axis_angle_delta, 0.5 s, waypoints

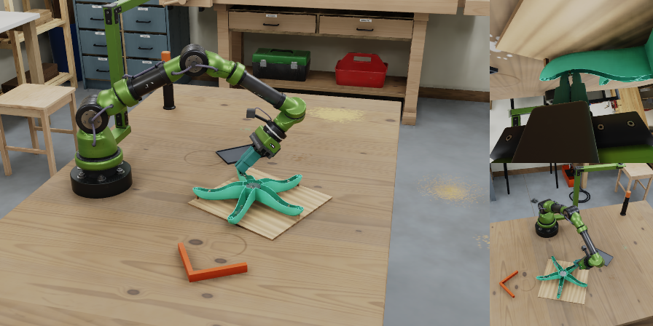R 385 106 52, -62 -34 -71, 49 -87 0, 6. Camera 788 -1380 809, -23 87 -44, 97 25 -1

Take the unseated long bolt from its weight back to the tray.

position: -0.4 0.7 2.5; gripper: 0.0
